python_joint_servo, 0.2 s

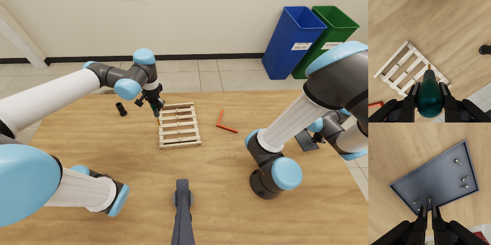R joints -72 6 140 156 98 38, 283 -766 41, -8 -19 -98, 94 -35 -1, 8. L joints 23 -4 113 108 91 -17, 414 129 216, -1 1 -100, 64 77 0, 37. Camera -91 -2 850, 53 -2 -85, -3 -100 0
right.servo_j([-1.249, 0.107, 2.446, 2.716, 1.704, 0.670])
right.gripper.move(0.008)
left.servo_j([0.396, -0.066, 1.974, 1.893, 1.581, -0.297])
left.gripper.move(0.037)

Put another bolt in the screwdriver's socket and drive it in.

right.servo_j([-1.249, 0.120, 2.450, 2.732, 1.704, 0.669])
right.gripper.move(0.009)
left.servo_j([0.394, -0.066, 1.980, 1.901, 1.582, -0.299])
left.gripper.move(0.027)
